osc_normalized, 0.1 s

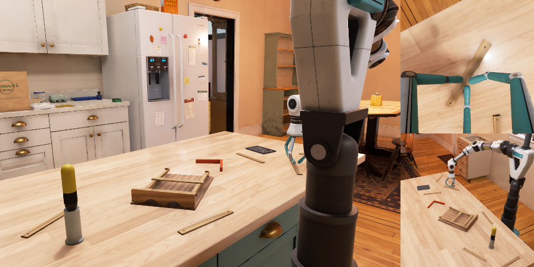R 407 -633 8, 1 0 -100, 80 60 0, 13, tips 0 -17 175, 10 5 173, -10 5 173. Base. Camera -252 648 446, 69 -69 -20, -71 -70 -1

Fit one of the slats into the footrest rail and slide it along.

[0.000, 0.000, 0.000, 0.000, 0.000, 0.000, 0.57, 0.000, 0.000, 0.000, -0.005, -0.001, -0.009, 0.008, -0.004, -0.010, 0.000, 0.000, 0.000]
